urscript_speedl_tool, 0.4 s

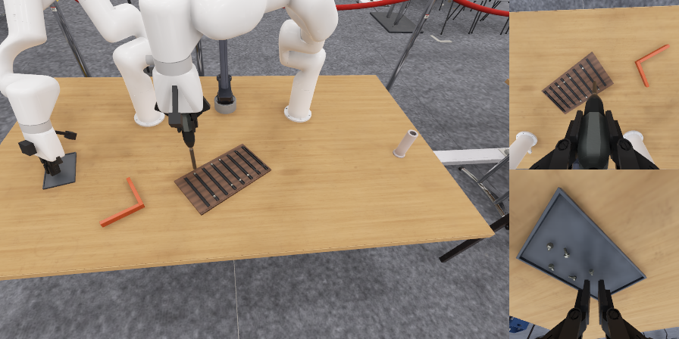R -647 712 573, -10 97 -24, 92 0 -40, 11. L -150 441 519, 1 100 1, -100 1 -8, 30. Camera 1514, 4 77 64, 100 -6 0

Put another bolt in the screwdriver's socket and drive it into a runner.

speedl(in_tool([0.004, -0.005, 0.016, -0.06, 0.00, -0.22]), a=5) # right
rq_move(224) # right
speedl(in_tool([0.000, 0.000, 0.000, 0.00, 0.00, 0.00]), a=5) # left
rq_move(255) # left
